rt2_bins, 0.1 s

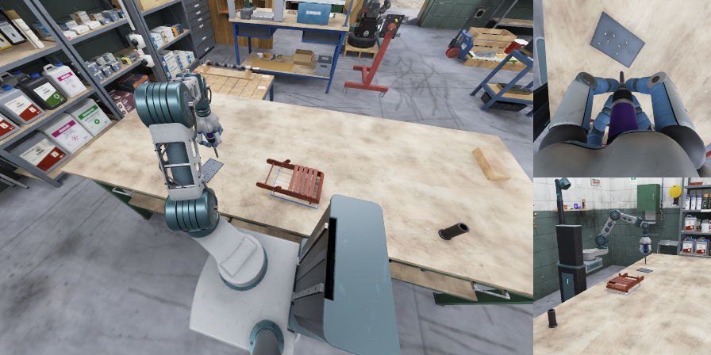R 370 -452 195, 3 -1 -100, -44 -90 0, 21, tips 0 -20 156, 20 0 156, 0 20 156, -20 0 155. Base. Head -75 54. Camera -41 92 779, 15 -57 -81, -97 -26 0

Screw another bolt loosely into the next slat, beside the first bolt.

0 118 131 133 128 128 119 245 128 128 128 128 128 128 128 128 128 128 128 128 128 128 128 128 128
